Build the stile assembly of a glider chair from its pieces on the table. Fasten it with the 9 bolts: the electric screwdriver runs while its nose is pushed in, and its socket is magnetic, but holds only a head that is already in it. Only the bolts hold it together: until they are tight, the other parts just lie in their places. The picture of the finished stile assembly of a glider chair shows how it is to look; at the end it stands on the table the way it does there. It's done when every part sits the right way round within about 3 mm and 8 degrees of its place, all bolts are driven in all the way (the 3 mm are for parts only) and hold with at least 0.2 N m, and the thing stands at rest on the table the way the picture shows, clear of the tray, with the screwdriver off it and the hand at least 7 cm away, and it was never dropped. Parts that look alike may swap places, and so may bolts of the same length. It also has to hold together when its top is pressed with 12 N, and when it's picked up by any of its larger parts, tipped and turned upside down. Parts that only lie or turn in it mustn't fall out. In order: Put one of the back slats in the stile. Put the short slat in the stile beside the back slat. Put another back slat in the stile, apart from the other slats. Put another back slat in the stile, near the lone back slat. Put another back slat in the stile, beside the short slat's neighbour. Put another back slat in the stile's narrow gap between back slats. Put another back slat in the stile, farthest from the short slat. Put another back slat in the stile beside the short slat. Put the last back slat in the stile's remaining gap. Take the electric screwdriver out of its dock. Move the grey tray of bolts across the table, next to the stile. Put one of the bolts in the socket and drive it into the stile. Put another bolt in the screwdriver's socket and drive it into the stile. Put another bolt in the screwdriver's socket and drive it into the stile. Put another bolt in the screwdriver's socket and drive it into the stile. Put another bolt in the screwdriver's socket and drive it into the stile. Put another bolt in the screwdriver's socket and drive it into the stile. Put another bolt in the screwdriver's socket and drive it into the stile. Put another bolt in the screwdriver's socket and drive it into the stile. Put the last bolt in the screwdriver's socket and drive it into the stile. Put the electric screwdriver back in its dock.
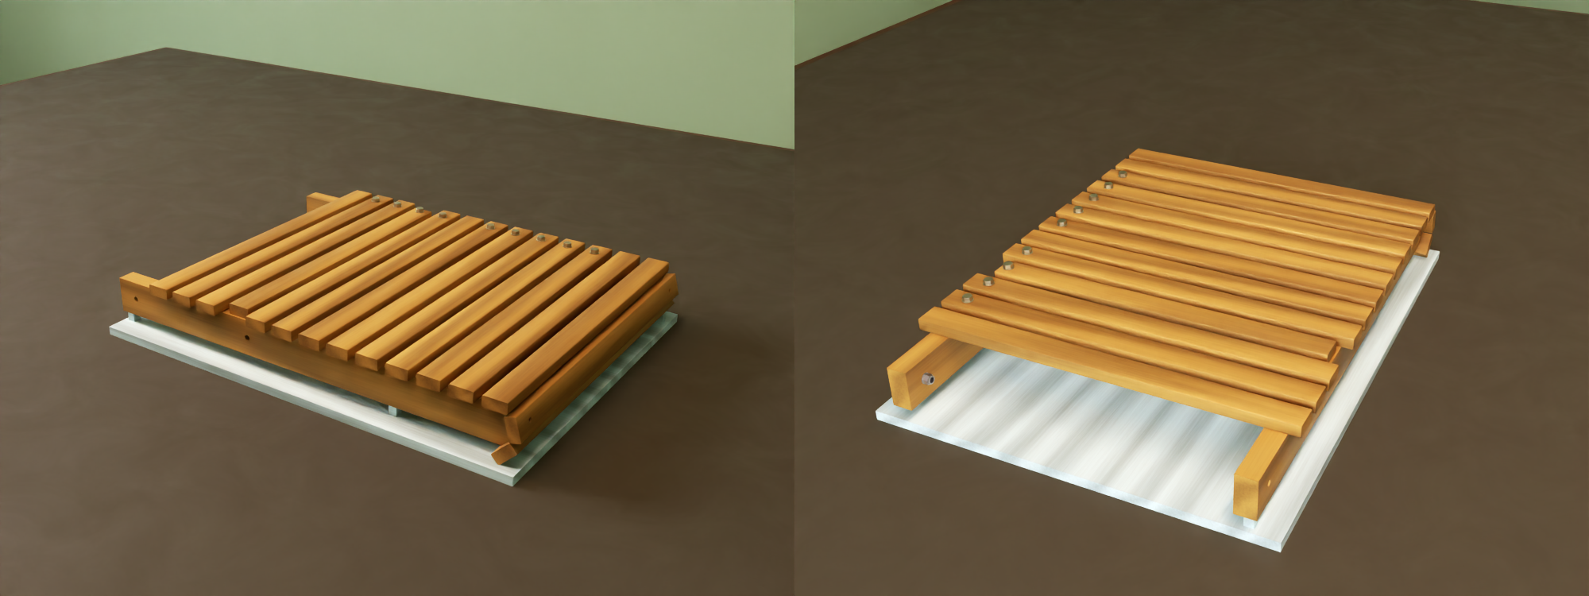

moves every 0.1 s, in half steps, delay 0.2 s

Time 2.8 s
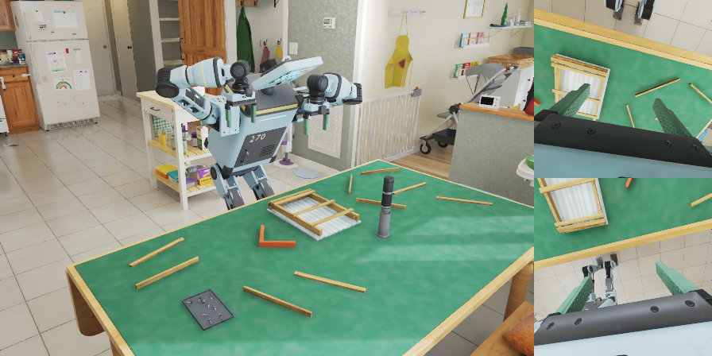C522 R472610665500600500423500437110e397570679 L553629705500600500577500564110e602597760

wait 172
R498500498500504500500
R492500493500508498500
R487500491500512496500
R481500487500518494500e479512507
R477500484500524494500
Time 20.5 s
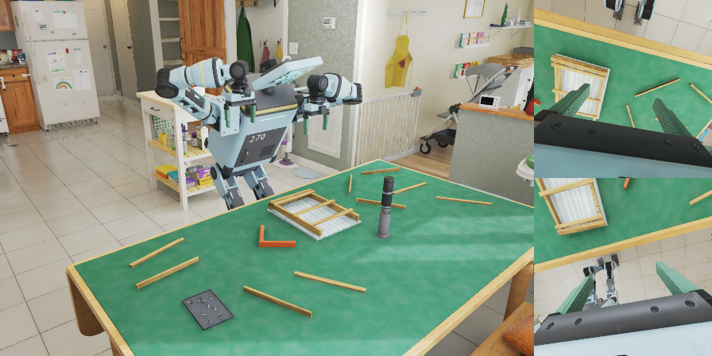C522 R470610664501600500419501441110e395571679 L553629705500600500577500564110e602597760

R475500482501528492500
R472504478503532490500e467528508
R468506478505536490500
R468508478505540488500e465536509
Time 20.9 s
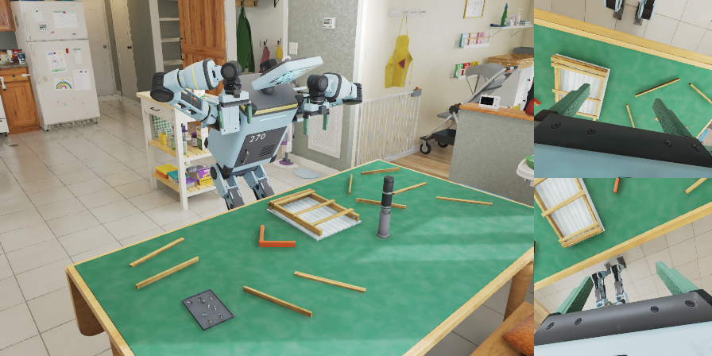C522 R466610661506600500411506456110e391575680 L553629705500600500577500564110e602597760

R468514476507542488500
R468518476509544487500e466548504
R472522476511544487500
R476524478513544487500e474556498
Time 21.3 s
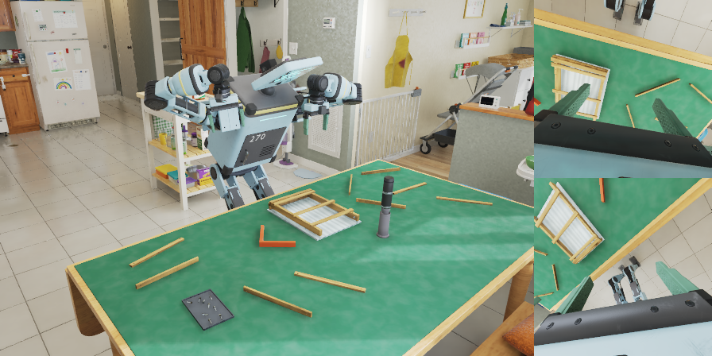C522 R458613655517598502402517490110e381586682 L553629705500600500577500564110e602597760

R482530479517544487500
R489532479519542487500
R499534482519540489500
R507536484521538491500e499558482
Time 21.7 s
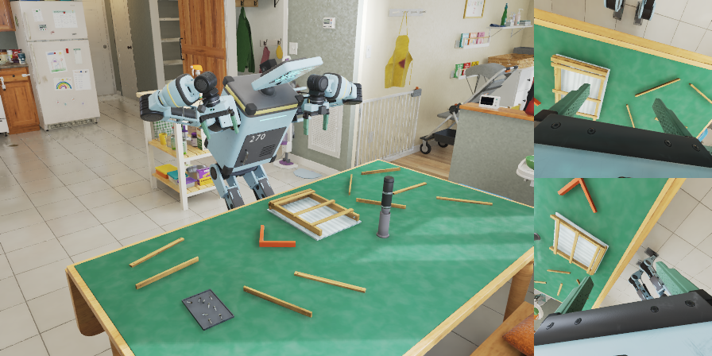C522 R454618651527596506405526520110e377596681 L553629705500600500577500564110e602597760

R517534487521536493500e508558475
R525534488520534495500e514558469
R533532490520530495500
R540528495520526497500e529546464
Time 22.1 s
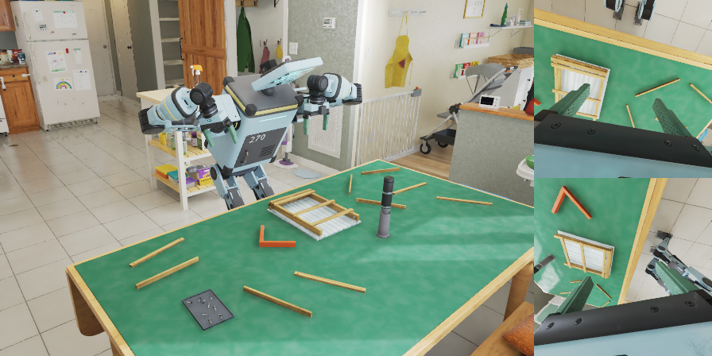C522 R457627647536592512419525553110e378612674 L553629705500600500577500564110e602597760

R546524497518524501500e537544459
R550520498516522503500e539532461 Le500500500
R552518502514520505500e539520465
R556510504514522505500e547518459
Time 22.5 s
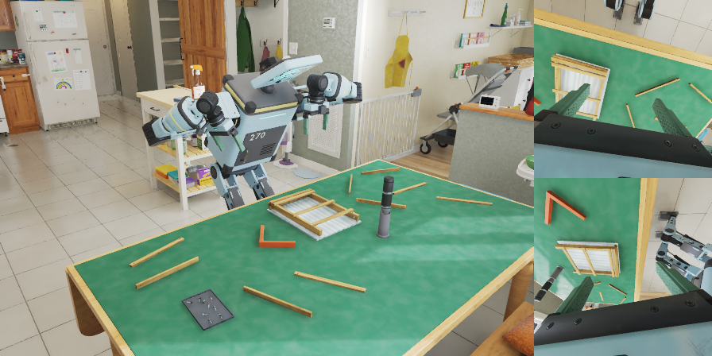C522 R466633646539590517430517569110e385621667 L553629705500600500577500564110e602596760

R554502504510518507500e545506465
R548506507507516509500e542502469
R546502507505514508500
R541502509503512508500e538496475
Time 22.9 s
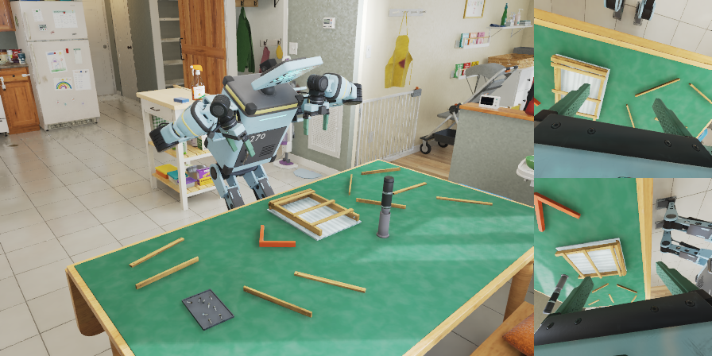C522 R478634648537591519440507580110e395623659 L553629705500600500577500564110e602597760

R538500507501512508500
R532498506501510508500e529488484
R528498506502508506500
R522500506500508504500e519488491
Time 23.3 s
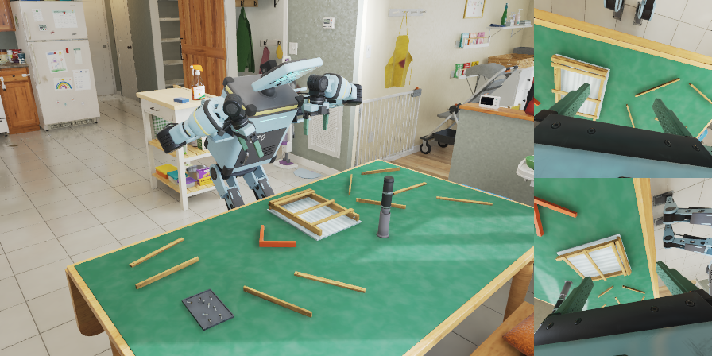C522 R486634649532593518447502585110e403622654 L553629705500600500577500564110e602597760

R516502505500506504500
R512496503500504504500
R508498501500502502500
hold
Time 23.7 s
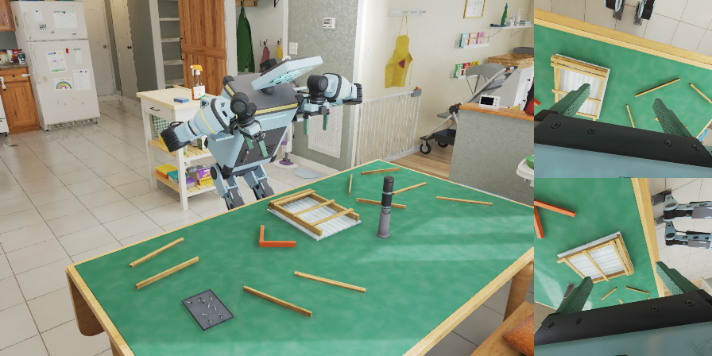C522 R490634650530594517451500587110e407620652 L553629705500600500577500564110e602597760

hold
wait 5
L502502502500498500500
L512506507502492500500e507494513
Re496494502 L523512514504480500500e514486527
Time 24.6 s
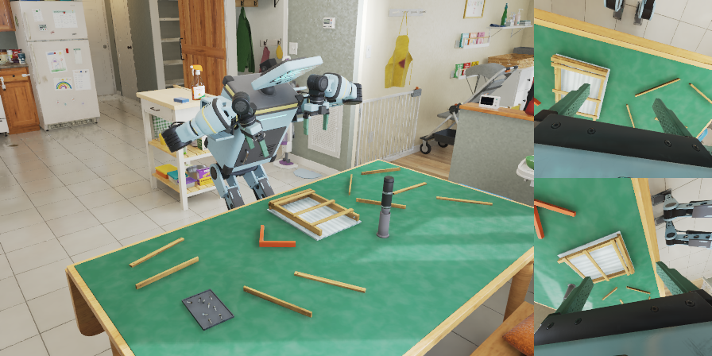C522 R490634650530594517451500587110e407620652 L553629705500600500577500564110e602597760

L540520523504466500500e523480544
L556530532506454500500
L569540539510442501500e536508557
L577546544512436499497
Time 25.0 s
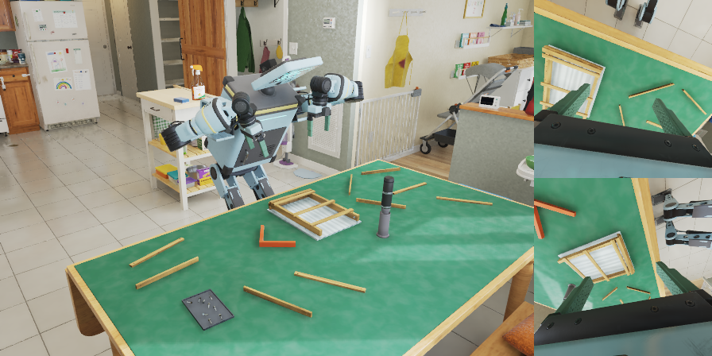C522 R490634650530594517451500587110e407619653 L558632708500600502567499574110e605595766

L579542544512436497500
L579540544512436497500
L579542544512434495500
L579542544513434493500e522516558
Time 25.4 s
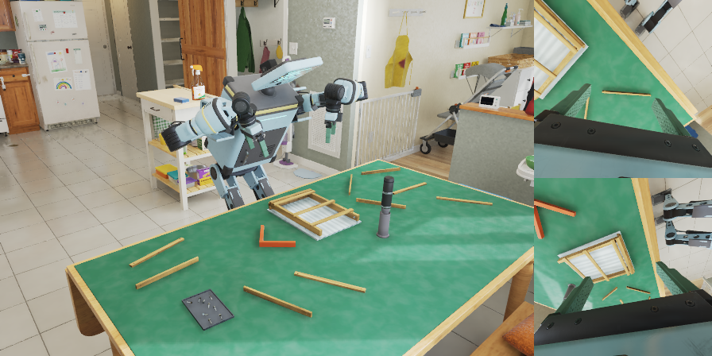C522 R490634650530594517451500587110e407620652 L573641717498600509527492596107e612598778

Re500498500 L577542544513436493500
L575540544513438491500
L575542544513438489500
L577550546515436489497
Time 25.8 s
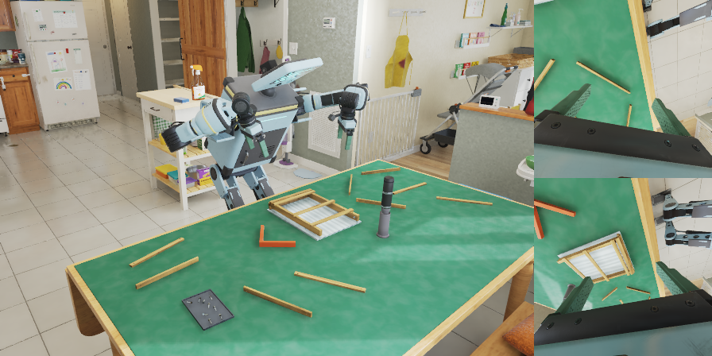C522 R490634650530594517451500587110e407619652 L592651728495598518472482594107e618603793

L577544544513436487507
L575540544513438485500
L575540544515438485500
L577542544515438485500e504512522
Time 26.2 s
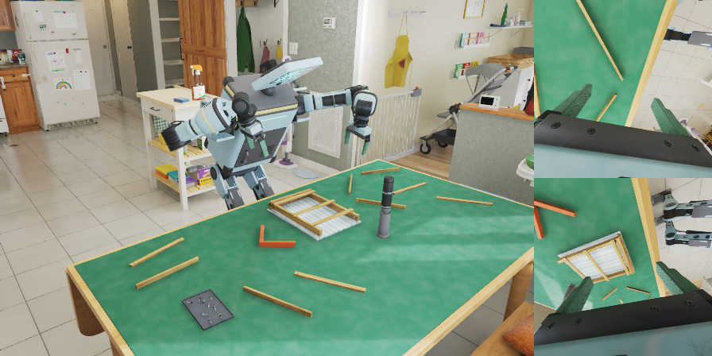C522 R490634650530594517451500587110e407619653 L607660737493597524435477572104e620607800

Re500500500 L575540544515438483500
L575542546515438481497
L577546546518440479507e501514510
L577538540516442479500
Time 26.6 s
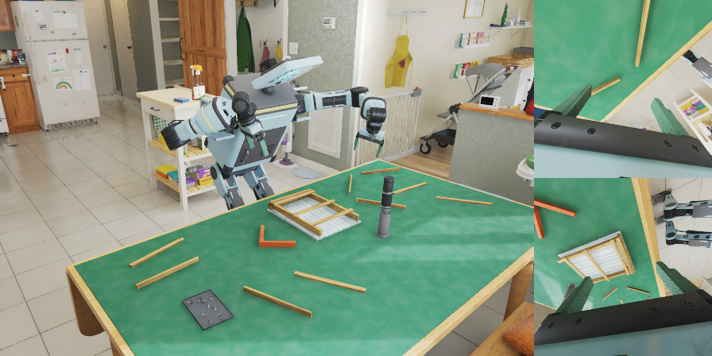C522 R490634650530594517451500587110e407619653 L623668746491595531407480532104e621610806

L569536537515448481500
L558532534513456483500
L540522523509470487500
L523514514505484492500
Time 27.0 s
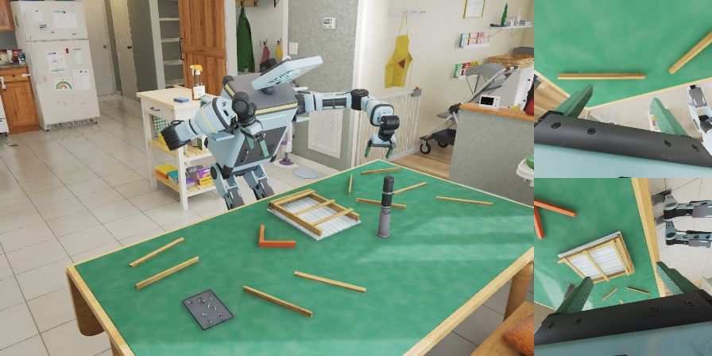C522 R490634650530594517451500587110e407619653 L639677756488592538401493487101e621613807

L510504505502494496500
L502500500500498498500
L500500498
hold
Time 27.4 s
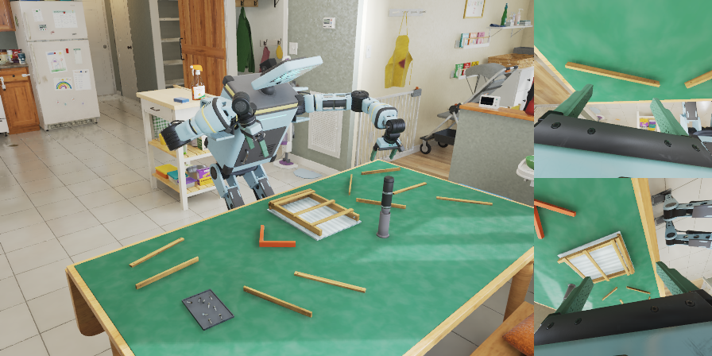C522 R490634650530594517451500587110e407619653 L645681759488591541404500472101e621615806

hold
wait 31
L500502500498504502495
L502504502494514506500
L504506504489528509489
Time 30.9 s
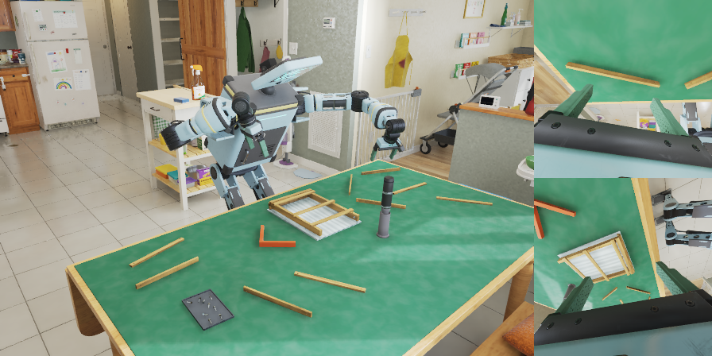C522 R490634650530594517451500587110e407619653 L645681759489591540404500472101e621615806

L505508508483546513500
L505512512477564516486
L507514515473576518500
L507514515471582518486e496502558
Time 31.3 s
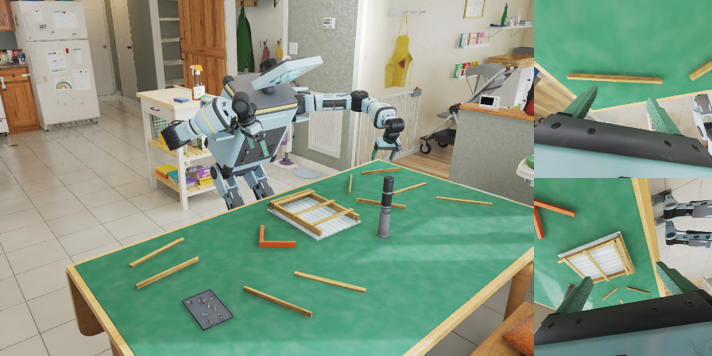C522 R490634650530594517451500587110e407619653 L646682760490593535401493493086e621616810

L507516515471586514500
L505514514471586510487
L505514514473586506500
L505518514478578502492
